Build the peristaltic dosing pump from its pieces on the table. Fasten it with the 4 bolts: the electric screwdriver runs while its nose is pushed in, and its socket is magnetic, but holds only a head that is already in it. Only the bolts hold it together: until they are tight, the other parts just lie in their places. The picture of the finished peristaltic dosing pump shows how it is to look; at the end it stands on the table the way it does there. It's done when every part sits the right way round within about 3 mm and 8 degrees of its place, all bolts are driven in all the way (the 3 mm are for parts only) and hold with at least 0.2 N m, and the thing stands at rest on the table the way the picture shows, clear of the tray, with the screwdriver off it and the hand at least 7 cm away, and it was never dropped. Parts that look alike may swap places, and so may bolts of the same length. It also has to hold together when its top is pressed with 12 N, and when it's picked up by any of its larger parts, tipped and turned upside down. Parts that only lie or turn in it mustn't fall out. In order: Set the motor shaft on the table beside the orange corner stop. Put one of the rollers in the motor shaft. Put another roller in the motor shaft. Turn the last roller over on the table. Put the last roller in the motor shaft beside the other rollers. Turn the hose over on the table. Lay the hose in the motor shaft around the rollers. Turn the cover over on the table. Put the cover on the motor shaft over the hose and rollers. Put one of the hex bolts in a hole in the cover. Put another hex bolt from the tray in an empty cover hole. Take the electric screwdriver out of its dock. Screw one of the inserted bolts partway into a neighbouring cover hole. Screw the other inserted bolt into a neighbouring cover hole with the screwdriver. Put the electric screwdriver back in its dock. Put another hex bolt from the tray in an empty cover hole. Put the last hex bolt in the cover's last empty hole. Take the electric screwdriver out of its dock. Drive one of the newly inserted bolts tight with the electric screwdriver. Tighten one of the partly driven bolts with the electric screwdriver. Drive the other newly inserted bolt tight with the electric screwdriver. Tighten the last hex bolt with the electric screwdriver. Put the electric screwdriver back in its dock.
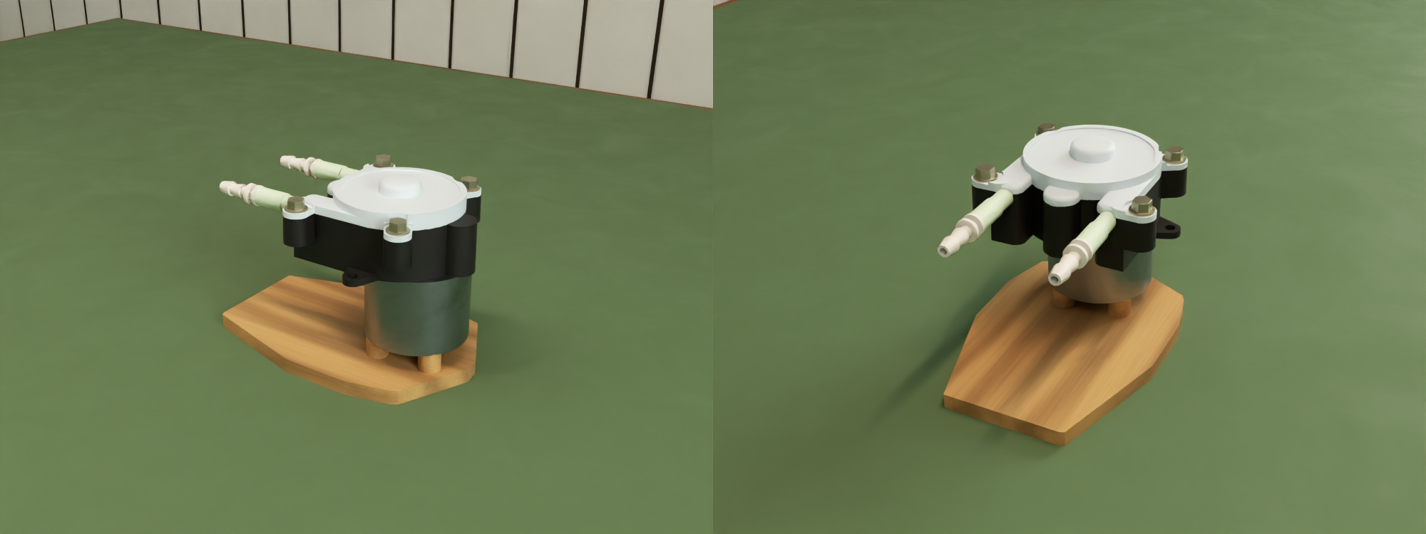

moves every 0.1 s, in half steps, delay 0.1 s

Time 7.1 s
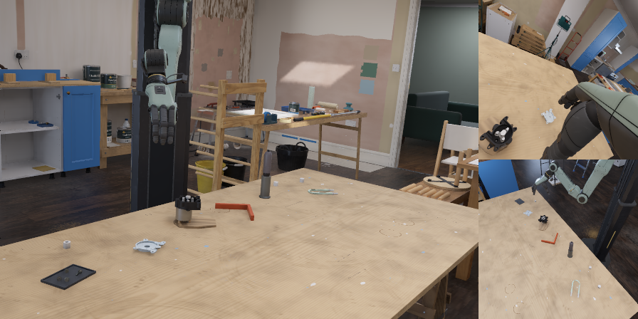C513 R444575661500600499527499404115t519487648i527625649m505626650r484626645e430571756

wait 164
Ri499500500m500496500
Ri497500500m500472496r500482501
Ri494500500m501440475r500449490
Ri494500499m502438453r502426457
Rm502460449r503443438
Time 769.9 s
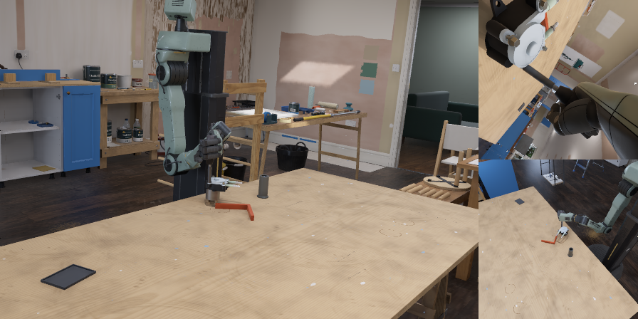C513 R464600714426510434567502425000t544575624i527547579m507546580r487543573e437638824

Rm500508493
hold
hold
hold
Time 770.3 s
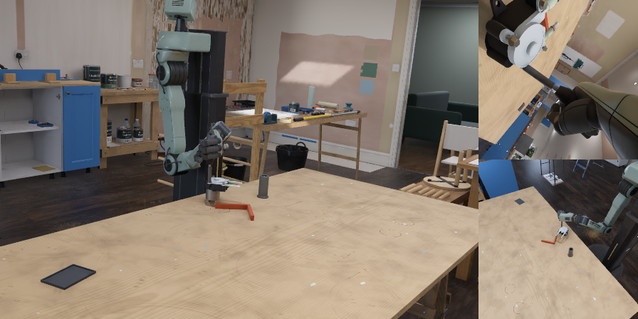C513 R464600714426510434567502425000t544575624i527547579m507546579r487543573e437638824

hold
hold
hold
Rr499508491
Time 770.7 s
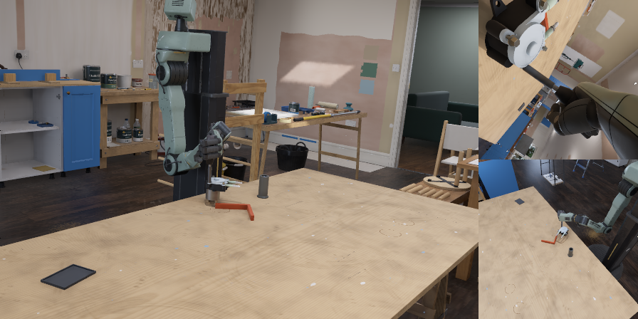C513 R464600714426510434567502425000t544575624i527547579m507546579r487543573e437638824

hold
hold
hold
Rm500509494
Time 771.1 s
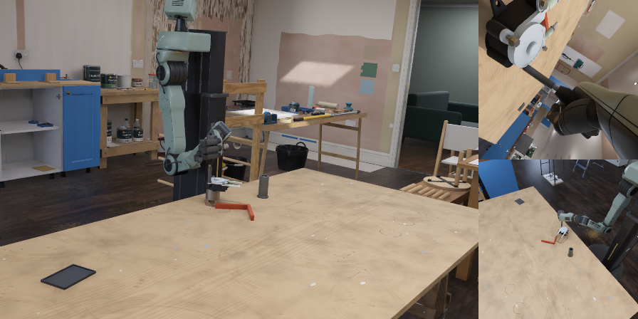C513 R464600714426510434567502425000t544575624i527547579m507546579r487543572e437638824

hold
hold
hold
hold
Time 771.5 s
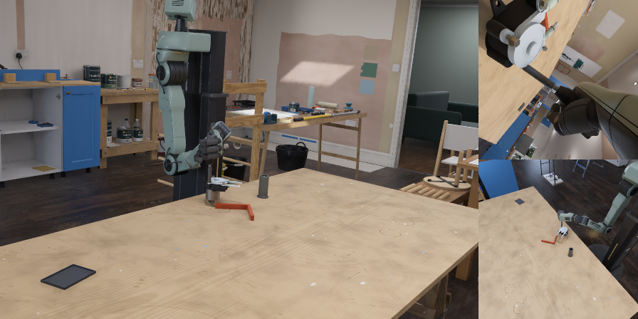C513 R464600714426510434567502425000t544575624i527547579m507546579r487543572e437638824

Rr500508491
hold
hold
hold
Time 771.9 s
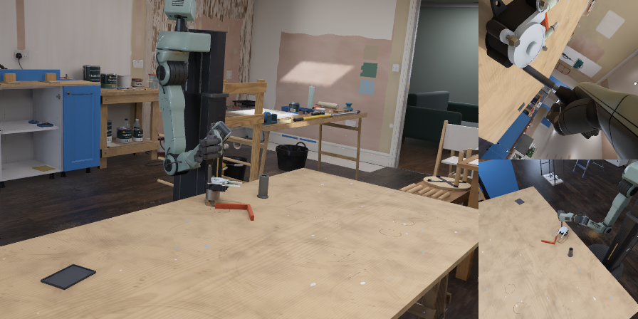C513 R464600714426510434567502425000t544575624i527547579m507546579r487543572e437638824

hold
hold
hold
hold
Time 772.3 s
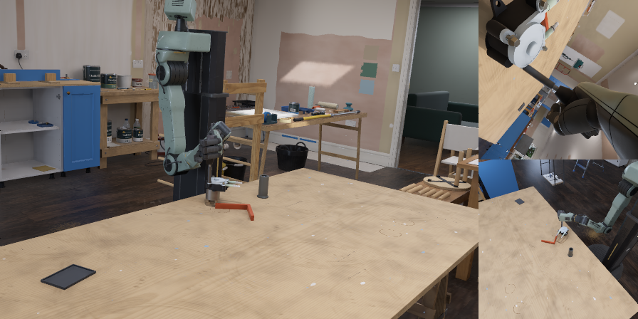C513 R464600714426510434567502426000t544575624i527547579m507546579r487543572e437638824

hold
hold
hold
hold
